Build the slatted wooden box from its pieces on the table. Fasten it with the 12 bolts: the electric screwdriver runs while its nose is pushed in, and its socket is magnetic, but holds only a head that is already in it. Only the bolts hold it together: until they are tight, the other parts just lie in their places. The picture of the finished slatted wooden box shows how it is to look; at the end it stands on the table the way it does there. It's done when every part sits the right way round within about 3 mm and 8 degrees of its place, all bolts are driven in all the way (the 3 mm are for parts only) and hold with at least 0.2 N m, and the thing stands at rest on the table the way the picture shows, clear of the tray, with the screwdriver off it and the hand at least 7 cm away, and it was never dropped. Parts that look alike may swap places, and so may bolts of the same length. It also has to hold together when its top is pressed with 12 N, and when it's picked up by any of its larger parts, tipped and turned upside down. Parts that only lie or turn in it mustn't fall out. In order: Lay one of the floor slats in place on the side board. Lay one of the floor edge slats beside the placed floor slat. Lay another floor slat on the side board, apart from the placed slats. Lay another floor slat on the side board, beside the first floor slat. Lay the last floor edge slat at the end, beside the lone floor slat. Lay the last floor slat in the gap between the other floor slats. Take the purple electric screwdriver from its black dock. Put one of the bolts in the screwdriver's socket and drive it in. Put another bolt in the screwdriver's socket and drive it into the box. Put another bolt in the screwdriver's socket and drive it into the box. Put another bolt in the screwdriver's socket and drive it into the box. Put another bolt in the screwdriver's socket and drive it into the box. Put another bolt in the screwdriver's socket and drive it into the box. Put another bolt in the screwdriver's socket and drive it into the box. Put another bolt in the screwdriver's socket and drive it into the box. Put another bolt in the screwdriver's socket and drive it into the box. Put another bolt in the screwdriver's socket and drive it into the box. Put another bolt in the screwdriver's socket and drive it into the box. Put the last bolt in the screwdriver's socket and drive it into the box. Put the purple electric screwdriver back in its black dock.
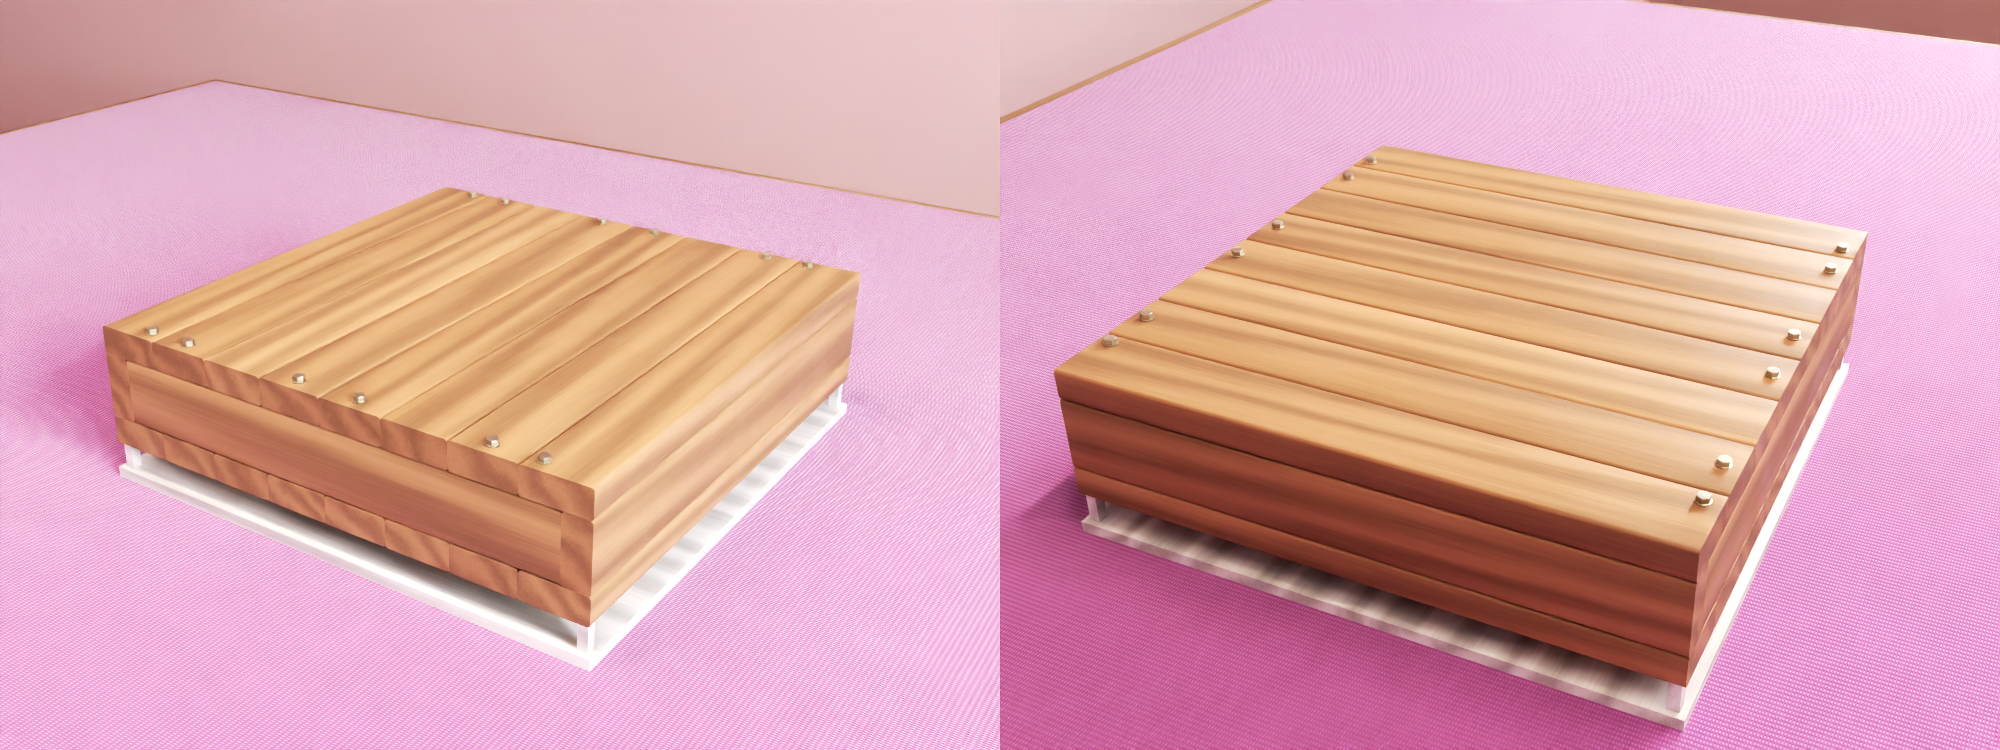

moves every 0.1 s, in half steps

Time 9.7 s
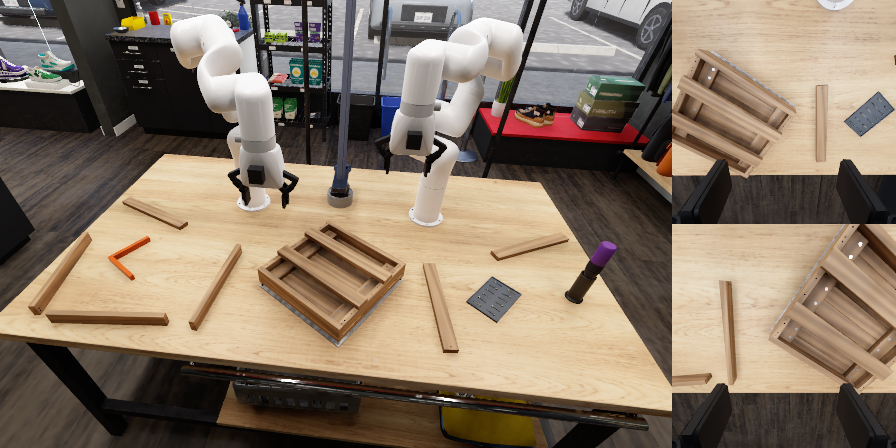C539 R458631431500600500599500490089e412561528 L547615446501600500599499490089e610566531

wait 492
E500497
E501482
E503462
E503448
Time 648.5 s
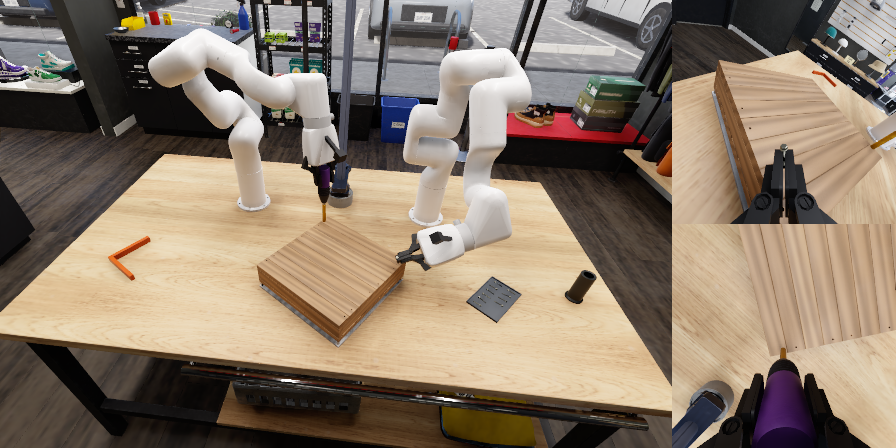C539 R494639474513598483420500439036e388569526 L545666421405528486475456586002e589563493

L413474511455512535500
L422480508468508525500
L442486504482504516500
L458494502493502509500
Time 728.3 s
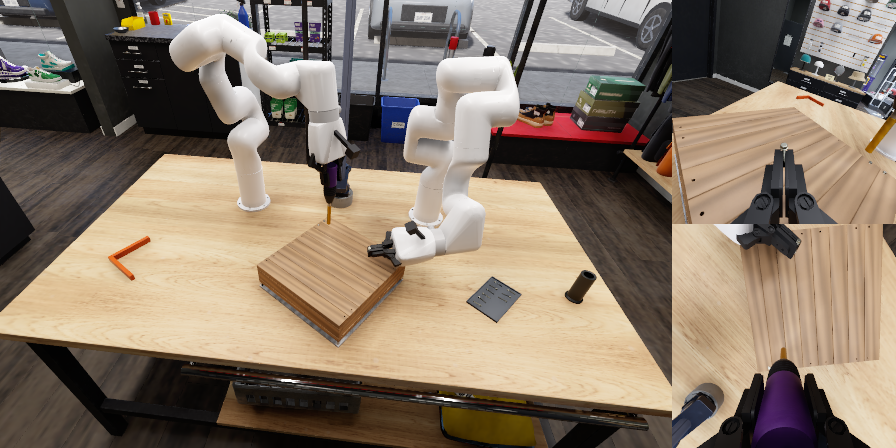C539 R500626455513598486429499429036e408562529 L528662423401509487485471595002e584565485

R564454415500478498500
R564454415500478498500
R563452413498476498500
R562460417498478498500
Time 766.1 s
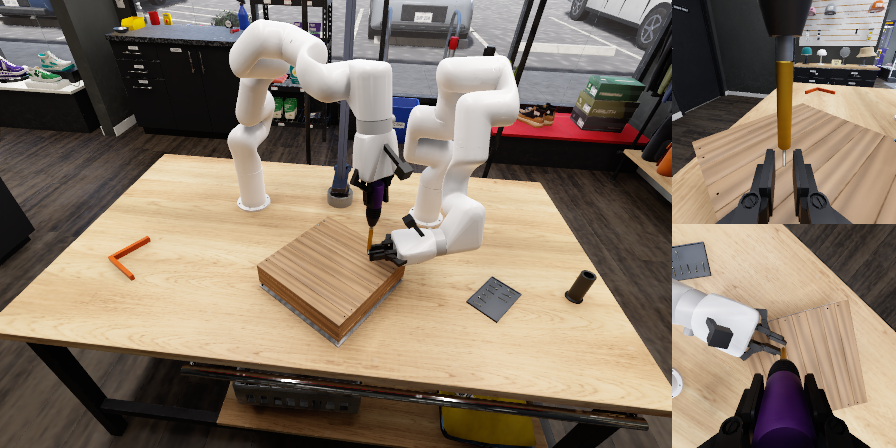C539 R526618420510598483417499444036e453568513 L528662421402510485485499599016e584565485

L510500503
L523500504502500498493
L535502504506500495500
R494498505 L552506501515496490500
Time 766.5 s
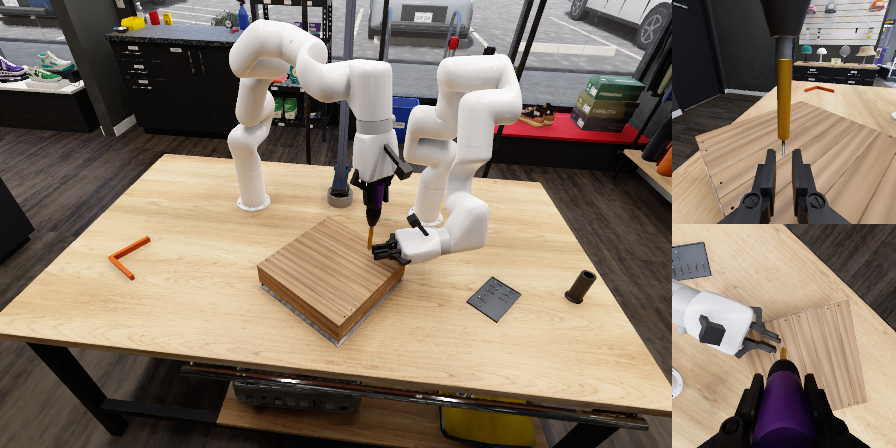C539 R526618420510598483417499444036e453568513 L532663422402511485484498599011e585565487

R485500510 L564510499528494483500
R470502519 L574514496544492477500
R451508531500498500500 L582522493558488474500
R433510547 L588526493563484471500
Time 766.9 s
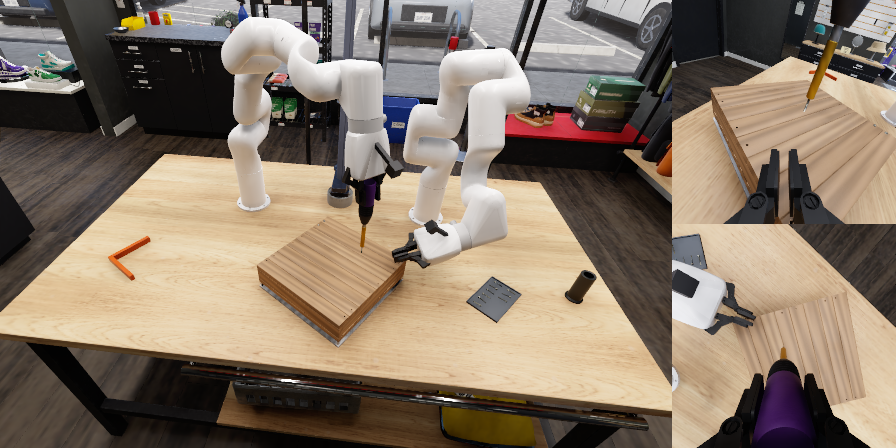C539 R520619424510598483418499443036e445564516 L547666421406530485476472593008e589562493

R420510563502498500500 L590528493565480469500
R413512571502496500500 L592528494565476469500
R411516568 L588528495563472467500
R408520566502496500500e370508524 L590528495563466465500
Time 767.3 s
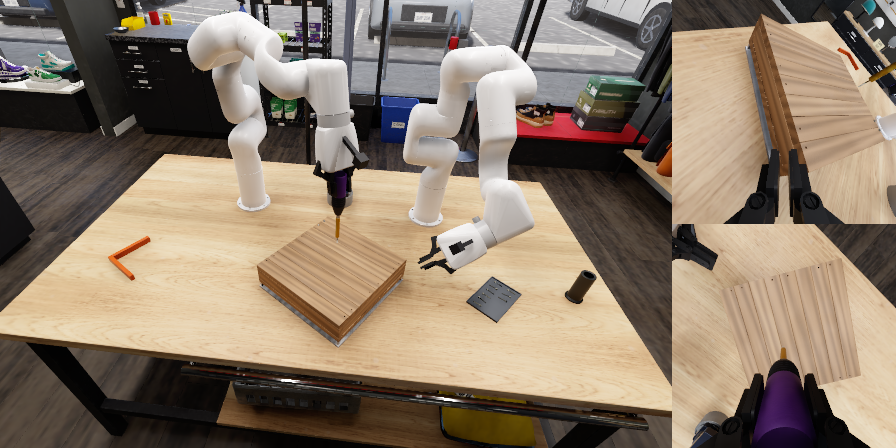C539 R502622437511598483419499442036e420560523 L566672420417555489453442566008e591562497

R408518562 L588526491559462466500
R413516557502498500500 L588526491555460466500
R423518556500496502500 L588524493553458464500
R439516547 L586524493549454465500
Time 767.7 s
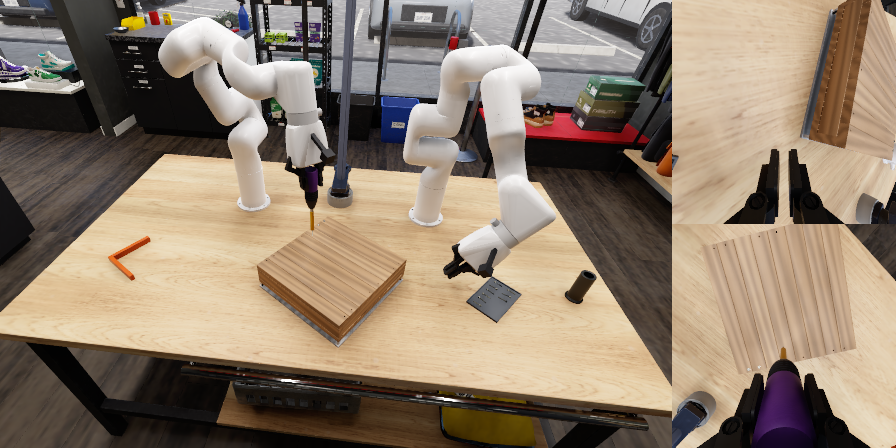C539 R484626449512598483420500440036e396565529 L585677419436577495425438523008e592562497

R453514535e446526522 L586524491546452463500
R472510521 L588528491544450461500
R487508509502500500500 L588528495540448460500
L588528497534446458500e487508471
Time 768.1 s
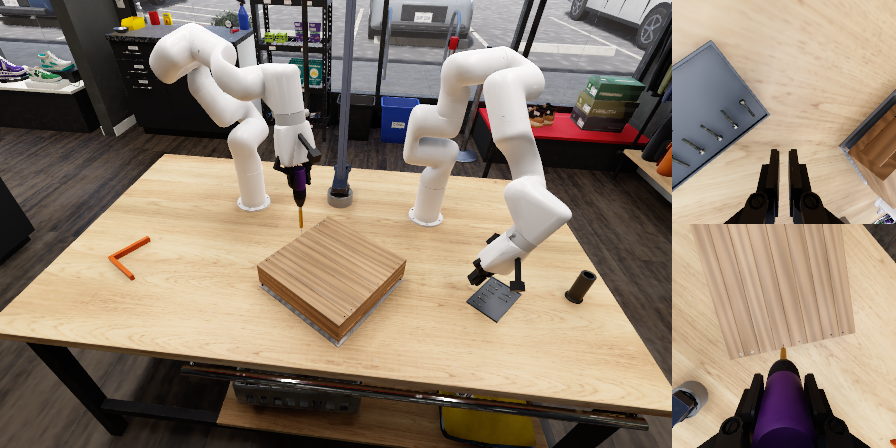C539 R477629455512598484420499440036e388569533 L603683417459591503411461475008e591563492

L588526495530446459500
L582526495526450461500
R500498500 L570530499521458468500
L548532499516470476500
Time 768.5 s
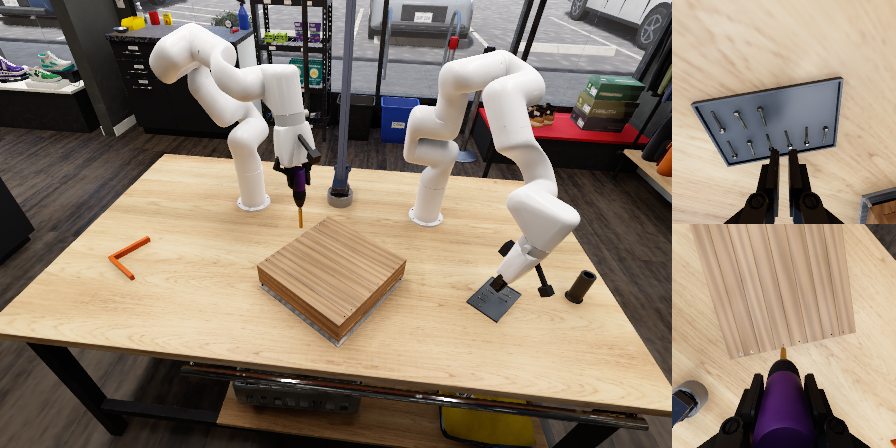C539 R477629454512598484420500440036e388569533 L620688417482598510420491441008e588565485

L530532499510482485500
L512526499505492491500
L504518500502496496500
L500508500
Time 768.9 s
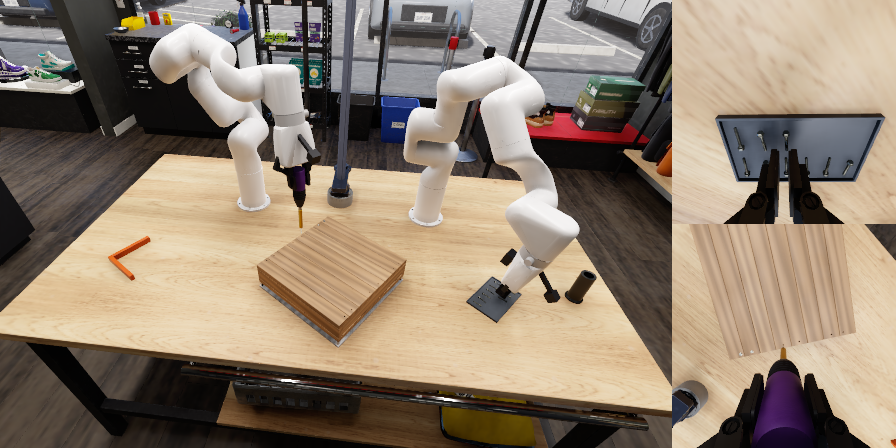C539 R477629454512598484420500440036e388569533 L624693416488598513426500433008e586568479

hold
hold
L500500500
hold
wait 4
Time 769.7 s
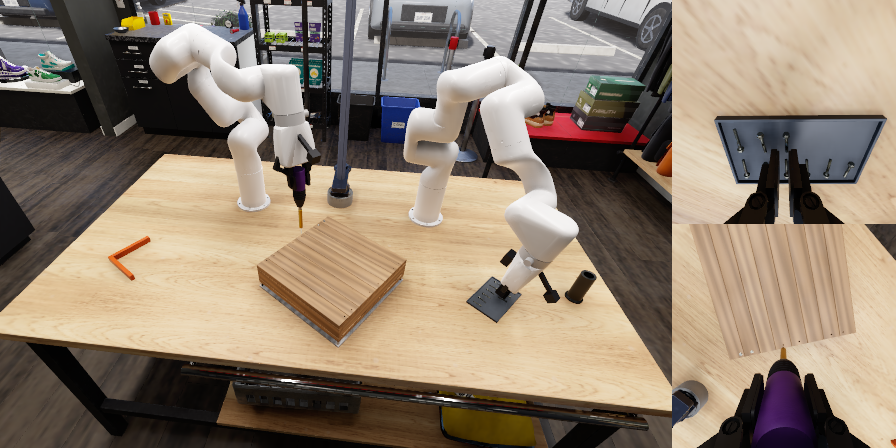C539 R477629454512598484420500440036e388569533 L624694416488598513426500433008e586568479

hold
hold
hold
hold
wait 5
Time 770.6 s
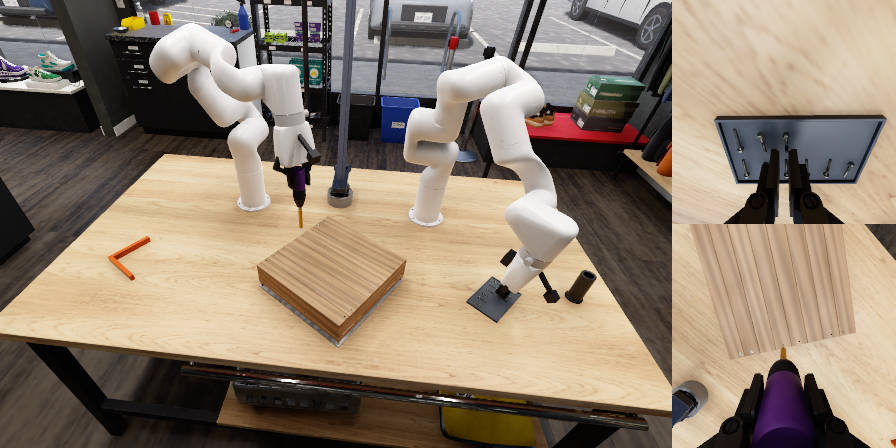C539 R477629454512598484420500440036e388569533 L624694416488598513426500433008e586568479

hold
hold
hold
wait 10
R500500498
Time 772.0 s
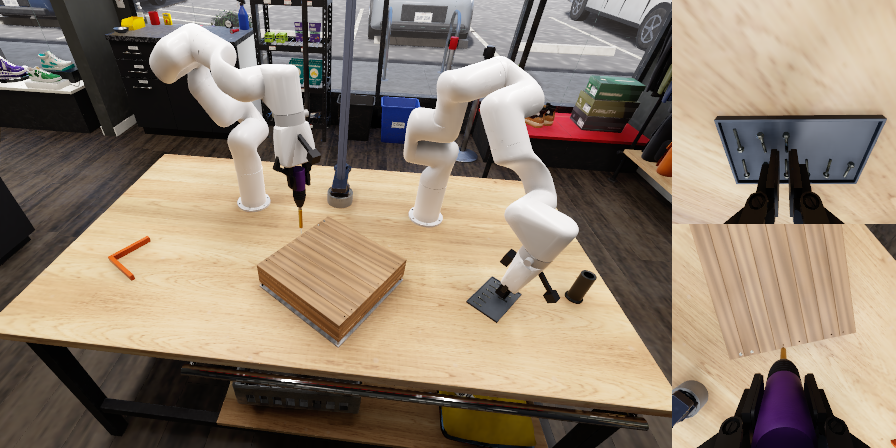C539 R477629454512598484420500440036e388569533 L624694416488598513426500433008e586568479

R502504498
R500508500
R500508502
hold
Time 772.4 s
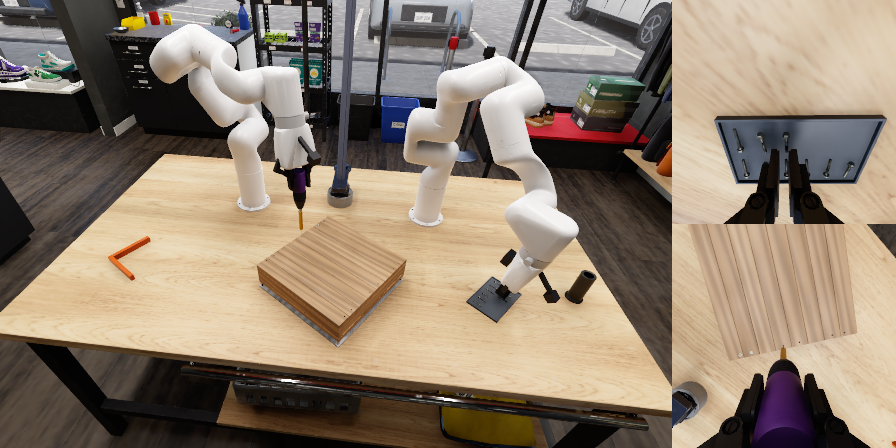C539 R477631454512598484420500440036e389569533 L624693416488598513426500433008e586568479

R500504500
R500504500
R498506500
R498504498
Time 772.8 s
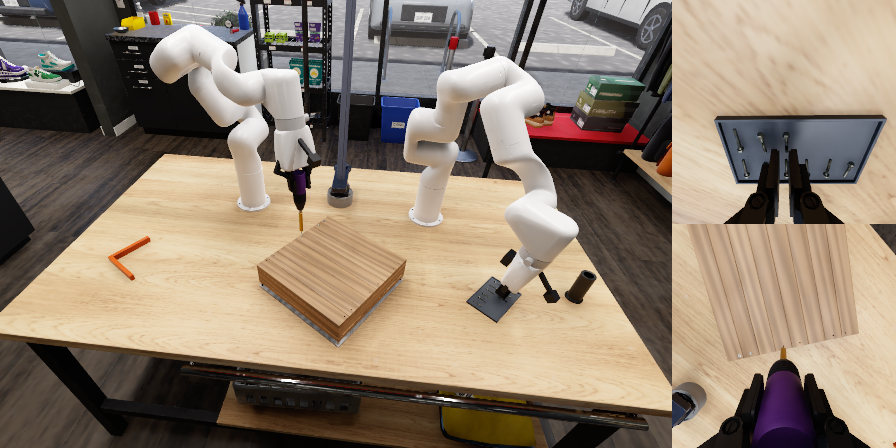C539 R477632454512598484420500440036e389569533 L624694416488598513426500433008e586568479

R498508498
R498510500
R500512500
hold
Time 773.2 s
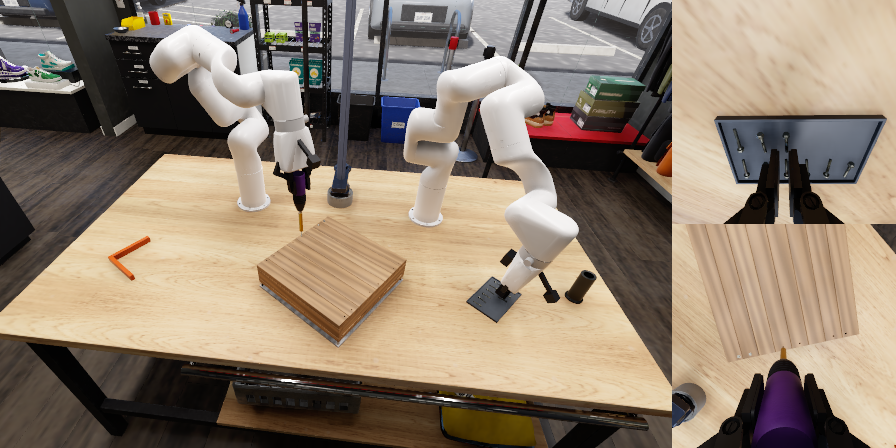C539 R477633454512598484420500440036e389569533 L624693416488598513426500433008e586568479

R498508502
hold
hold
hold
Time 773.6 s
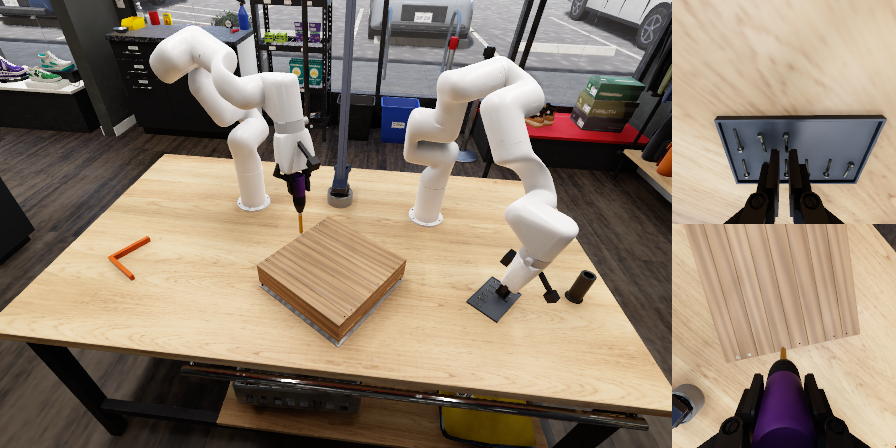C539 R477634454512598484420500440036e389569533 L624694416488598513426500433008e586568479

hold
hold
R500498500
hold
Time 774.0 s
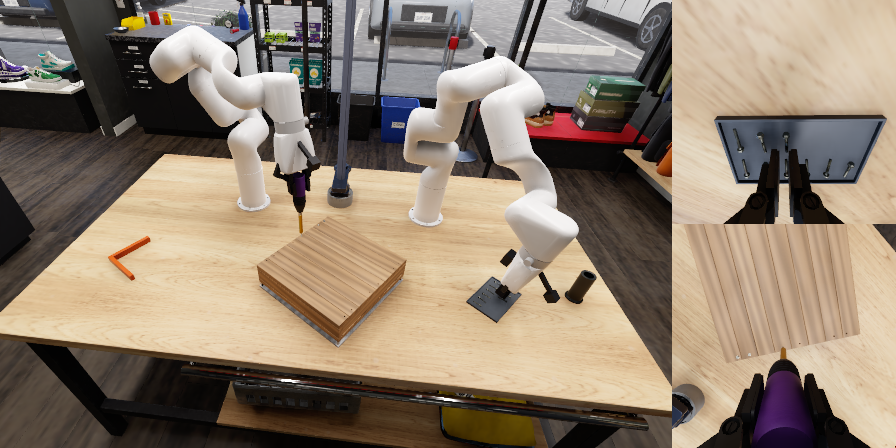C539 R477634454512598484420500440036e389569533 L624694416488598513426500433008e586568479

hold
hold
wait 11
L500502498
L498506498500496500500
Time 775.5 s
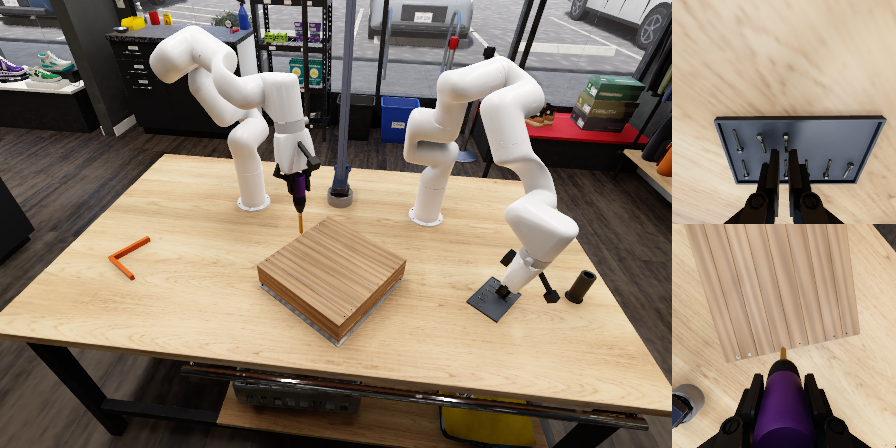C539 R477634454512598484420500440036e389569533 L624694416488598513426500433008e586568478

L498508496500494500500
L500510498500494500500
L500508498
L500506500
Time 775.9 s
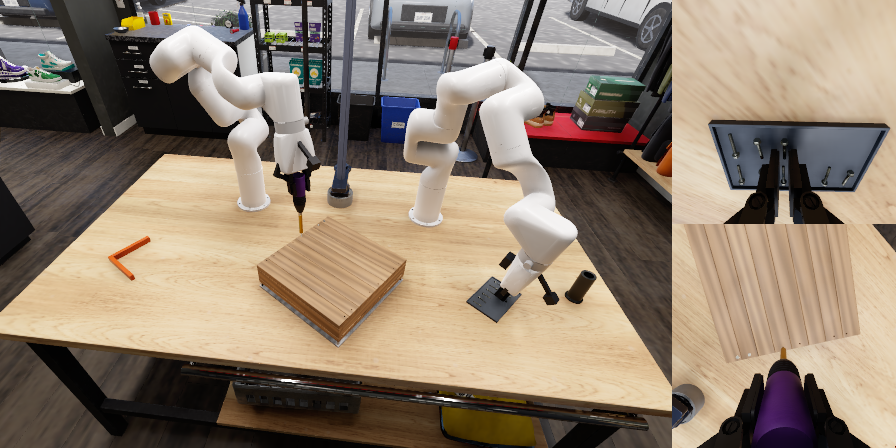C539 R477634454512598484420500440036e389569533 L624695416488598513428500431008e586569477

L500506498
L498508500
L498506498
L498506500
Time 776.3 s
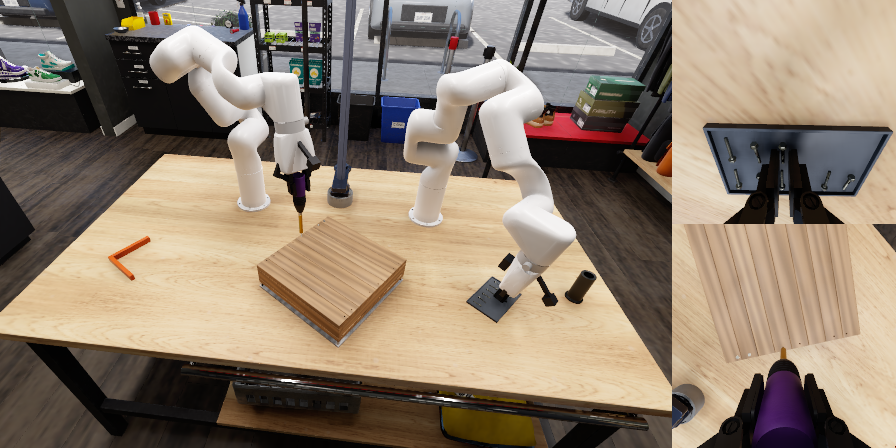C539 R477634454512598484420500440036e389569533 L624697416488598513428500431008e586570476

L500506500
L500500500
hold
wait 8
R500500500 L500500500500500500492
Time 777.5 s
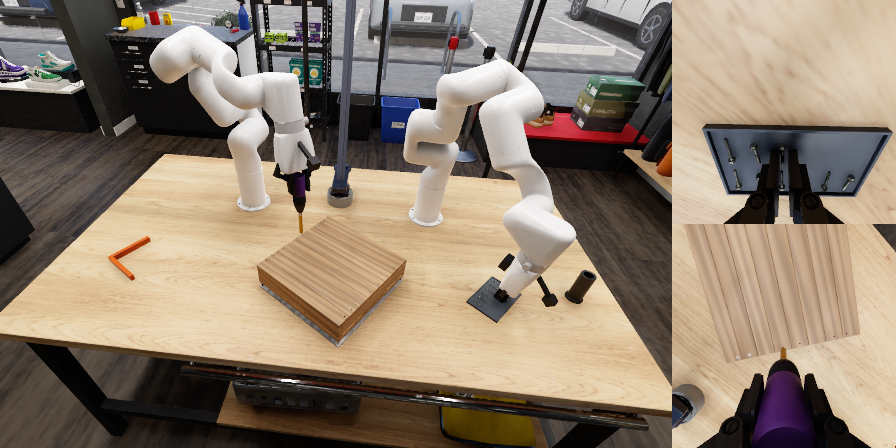C539 R477634454512598484420500440036e389569533 L624697416488598513428500431008e586570476

R500506500
R498512500
R498514500
R498512502
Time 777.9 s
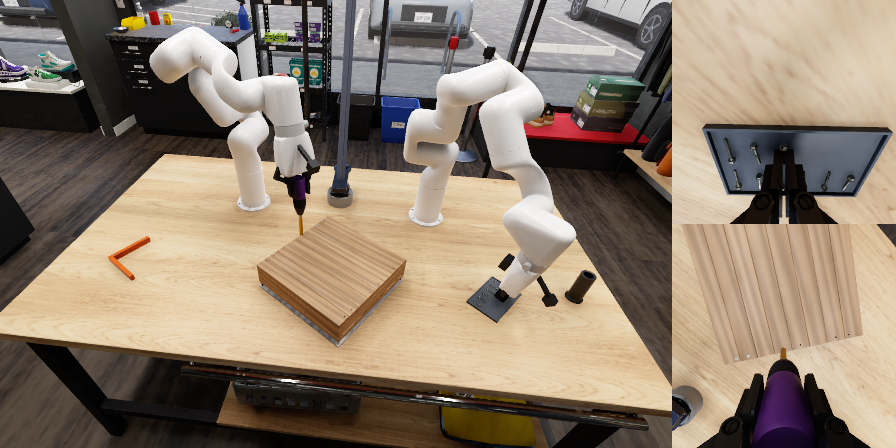C539 R477636454512598484420500440036e389569533 L624697416488598513428500431002e586570476

R498514502
R498518502
R496516502
R496516502
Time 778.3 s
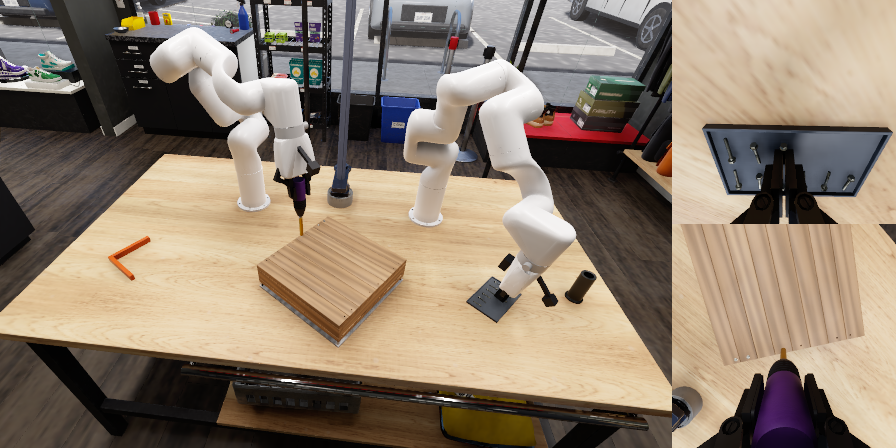C539 R477637454513598484420500440036e389569533 L624697416488598513428500431002e586570476

hold
hold
R498512502
hold
